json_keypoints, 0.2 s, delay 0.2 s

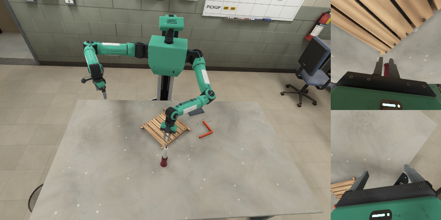R 558 -442 252, -1 0 -100, -69 -73 0, 106. L 778 76 86, 39 -7 -92, 19 98 1, 18. Base. Camera 1475 58 1127, -69 -1 -73, -10 99 8
{"right": {"points": [558.6, -441.5, 372.2, 601.3, -396.0, 251.9, 514.6, -487.3, 252.5]}, "left": {"points": [730.6, 84.4, 196.0, 781.3, 95.0, 86.1, 774.0, 57.5, 85.7]}, "base": [0.0, 0.0, 0.000]}

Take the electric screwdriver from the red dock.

{"right": {"points": [559.2, -441.5, 374.7, 602.0, -396.1, 254.4, 515.3, -487.5, 255.1]}, "left": {"points": [731.1, 84.6, 201.5, 781.7, 95.2, 91.5, 774.3, 57.8, 91.2]}}
